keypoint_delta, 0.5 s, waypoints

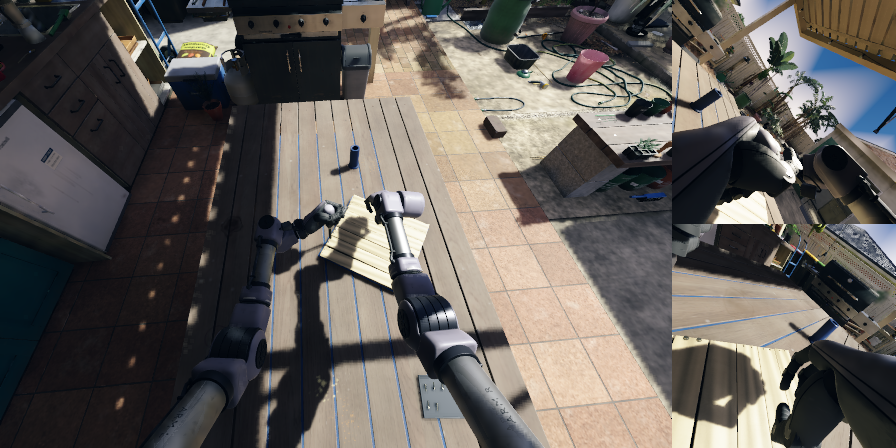R 141 748 469, -1 100 0, -43 0 90, 6, tips 15 31 109, 22 61 110, 5 44 74, -11 40 66, -27 38 59. L 39 605 374, 96 -11 -26, -25 8 -96, 0, tips 36 -61 104, 21 -36 70, 5 -35 70, -11 -31 64, -26 -32 58. Base. Head 0 60. Camera 1566, 0 87 50, 100 0 0

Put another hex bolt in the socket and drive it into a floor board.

R500500500498500505502500496t500500500i500500500m500500500r500500499l500500500 L500507499500501500500501500t499497499i500492486m502492489r500487491l499491490
